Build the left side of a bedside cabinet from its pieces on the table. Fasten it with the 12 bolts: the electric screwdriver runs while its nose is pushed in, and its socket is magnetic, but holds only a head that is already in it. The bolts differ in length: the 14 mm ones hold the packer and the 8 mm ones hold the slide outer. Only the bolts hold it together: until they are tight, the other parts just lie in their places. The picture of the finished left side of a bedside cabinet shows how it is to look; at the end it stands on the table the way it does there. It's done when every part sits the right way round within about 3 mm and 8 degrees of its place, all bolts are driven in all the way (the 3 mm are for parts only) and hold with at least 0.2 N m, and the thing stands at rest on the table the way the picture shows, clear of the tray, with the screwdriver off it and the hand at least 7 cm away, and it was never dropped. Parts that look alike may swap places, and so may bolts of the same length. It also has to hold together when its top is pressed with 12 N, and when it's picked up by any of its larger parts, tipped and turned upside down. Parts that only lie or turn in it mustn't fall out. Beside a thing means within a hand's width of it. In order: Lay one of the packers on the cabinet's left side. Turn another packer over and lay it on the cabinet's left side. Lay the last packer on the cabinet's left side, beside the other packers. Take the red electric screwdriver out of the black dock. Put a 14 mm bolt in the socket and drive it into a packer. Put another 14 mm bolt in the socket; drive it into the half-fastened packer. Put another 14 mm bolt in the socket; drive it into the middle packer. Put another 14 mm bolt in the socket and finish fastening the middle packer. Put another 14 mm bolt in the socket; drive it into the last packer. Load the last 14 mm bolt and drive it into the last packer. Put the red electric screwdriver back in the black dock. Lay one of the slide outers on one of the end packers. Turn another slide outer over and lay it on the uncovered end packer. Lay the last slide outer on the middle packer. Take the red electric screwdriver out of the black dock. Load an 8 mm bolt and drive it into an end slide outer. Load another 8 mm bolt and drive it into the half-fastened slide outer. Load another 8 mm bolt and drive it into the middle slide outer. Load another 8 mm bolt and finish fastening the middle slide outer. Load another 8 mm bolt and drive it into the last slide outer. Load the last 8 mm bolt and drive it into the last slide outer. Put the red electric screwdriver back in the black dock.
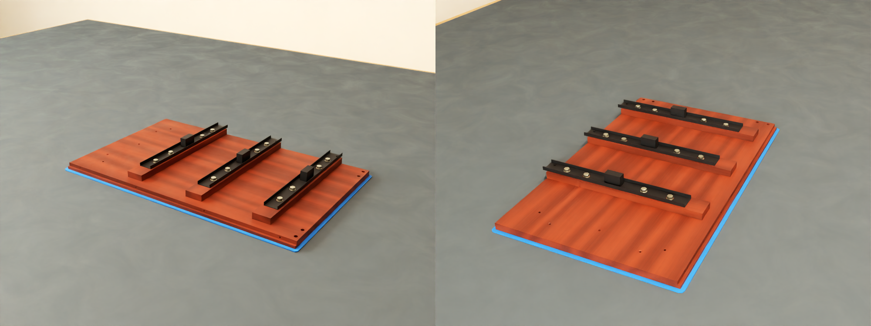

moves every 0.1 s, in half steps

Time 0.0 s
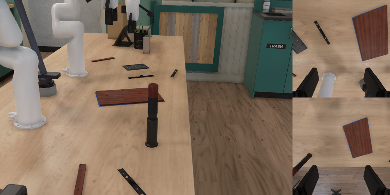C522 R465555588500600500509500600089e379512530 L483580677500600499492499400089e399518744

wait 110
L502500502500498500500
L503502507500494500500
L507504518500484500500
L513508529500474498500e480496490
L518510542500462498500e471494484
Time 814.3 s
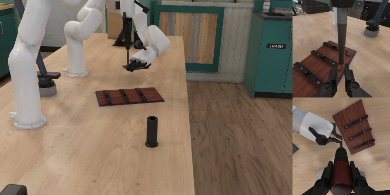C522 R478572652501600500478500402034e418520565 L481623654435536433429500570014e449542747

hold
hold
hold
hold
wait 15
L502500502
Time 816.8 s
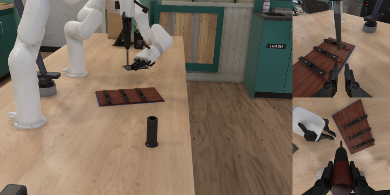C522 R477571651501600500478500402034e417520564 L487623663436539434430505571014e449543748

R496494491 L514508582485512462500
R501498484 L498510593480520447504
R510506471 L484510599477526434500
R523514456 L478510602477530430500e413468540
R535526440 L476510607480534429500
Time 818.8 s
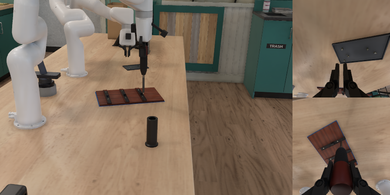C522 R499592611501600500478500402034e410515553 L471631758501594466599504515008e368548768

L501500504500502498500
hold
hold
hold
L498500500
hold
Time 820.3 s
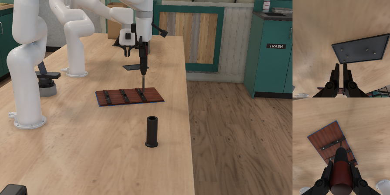C522 R499592611501600500478500402034e410515553 L471631758501594466599504515008e367548768

hold
hold
hold
hold
hold
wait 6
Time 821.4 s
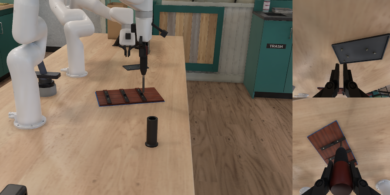C522 R499592611501600500478500402034e410515553 L471631758501594466599504515008e367548768

hold
hold
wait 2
R502500500
R502504500
R502508500
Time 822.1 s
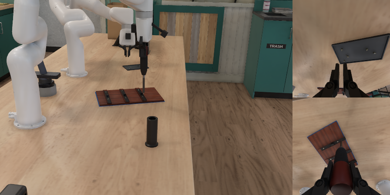C522 R499593611501600500478500402034e410515553 L471631758501594466599504515008e367548768

R502510500
R502510498
R502510498
R502508498e505502493
R500510498
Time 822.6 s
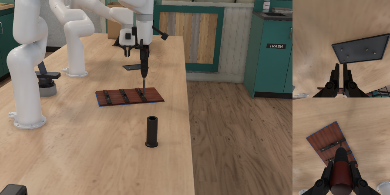C522 R500596611501600500478500402034e412515552 L471631758501594466599504515008e367548768

R500510498
R500508502
R500506502
R498506502
R500498500
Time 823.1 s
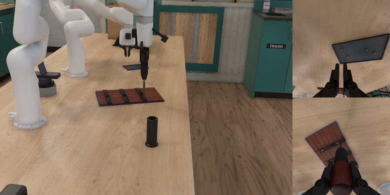C522 R499598611501600500478500402034e412516552 L471631758501594466599504515008e367548768

hold
hold
hold
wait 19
R498498500
R496498499
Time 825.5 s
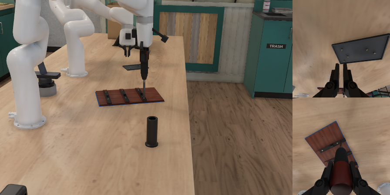C522 R499598611501600500478500402034e412516552 L471631758501594466599504515008e367548768

R496498499
hold
hold
R502498500
hold
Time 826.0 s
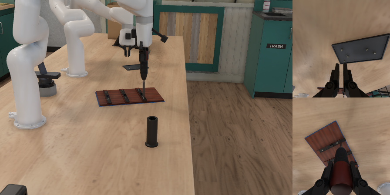C522 R499598611501600500478500402034e412515552 L471631758501594466599504515008e367548768

hold
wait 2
R500500500
R500502500
R500504500
hold
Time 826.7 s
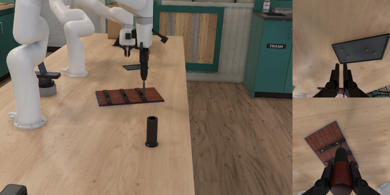C522 R499599611501600500478500402034e412516552 L471631758501594466599504515008e367548768

R500502500
hold
hold
R500498500
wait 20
R501498496
R501500494
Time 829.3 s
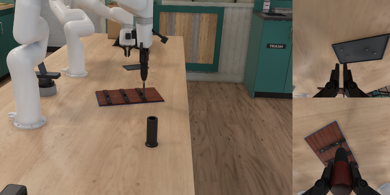C522 R499599611501600500478500402034e412516552 L471631758501594466599504515008e367548768

R503500495
hold
R500500502
R496500507
R496500509
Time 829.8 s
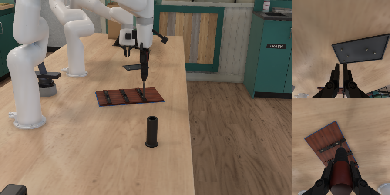C522 R499599611501600500478500403034e412516552 L471631758501594466599504515008e367548768

hold
R502500498
R505500493
R506500491
hold
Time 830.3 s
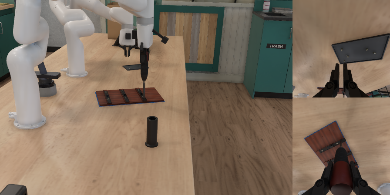C522 R500599610500600500478500402034e413516552 L471631758501594466599504515008e367548768

R502500498
R500500502
hold
hold
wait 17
R498500502
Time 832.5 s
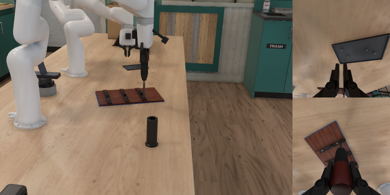C522 R500599611500600500478500402034e413516552 L471631758501594466599504515008e367548768

R493500505
hold
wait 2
R500500500
hold
hold
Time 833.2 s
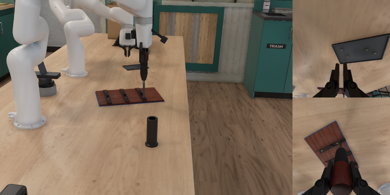C522 R499599611501600499478500402034e412515552 L471631758501594466599504515008e367548768

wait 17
R500500498
R499500496
R499500494
hold
R498500498
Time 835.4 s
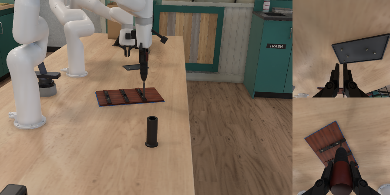C522 R499599610501600501478501402034e411515552 L471631758501594466599504515008e367548768

R500500500
hold
hold
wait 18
R500502500
R500504502
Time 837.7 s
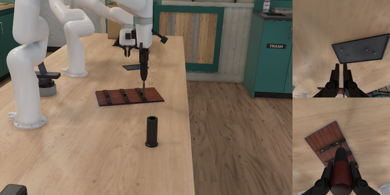C522 R499599611501600500478501402034e412515552 L471631758501594466599504515008e367548768

R502506502
R500508502
R500508500
R498508500
R500508500
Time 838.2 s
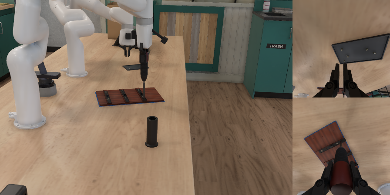C522 R499599611501600500478500402034e413516552 L471631758501594466599504515008e367548768

R500510500
hold
hold
R498510500
hold
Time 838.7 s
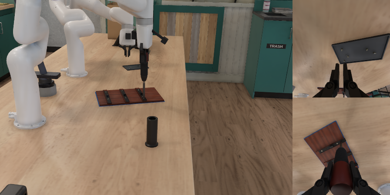C522 R499600611501600499478500402034e413516552 L471631758501594466599504515008e367548768

hold
hold
hold
R500510498
hold
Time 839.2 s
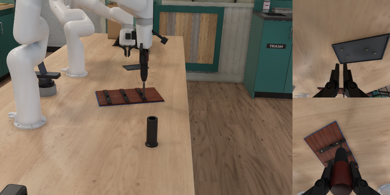C522 R499600611501600499478500402034e413516552 L471631758501594466599504515008e367548768

hold
R498510500
hold
hold
hold
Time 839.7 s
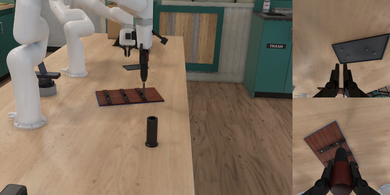C522 R499600611501600499478500402034e413516552 L471631758501594466599504515008e367548768

hold
hold
hold
R500510500
hold
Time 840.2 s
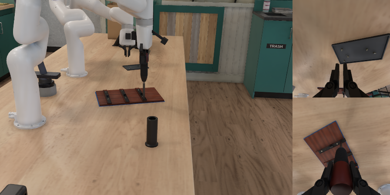C522 R499600611501600499478500402034e413516552 L471631758501594466599504515008e367548768

R498510500
hold
hold
hold
R500510498
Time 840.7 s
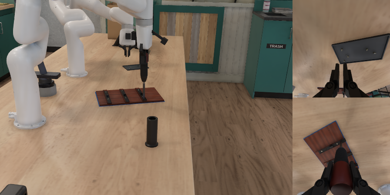C522 R499600611501600499478500402034e413516552 L471631758501594466599504515008e367548768

hold
hold
R498510500
hold
hold
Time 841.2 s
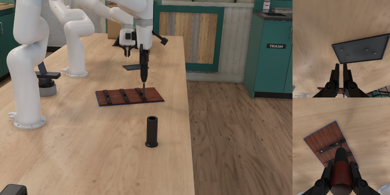C522 R499601611501600500478500402034e413516552 L471631758501594466599504515008e367548768

hold
hold
hold
hold
Re484496527
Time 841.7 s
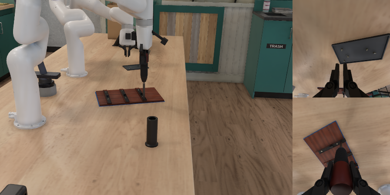C522 R499601611501600500478500402034e413516552 L471631758501594466599504515008e367548768

hold
hold
R498508500
R498476498
R498438498
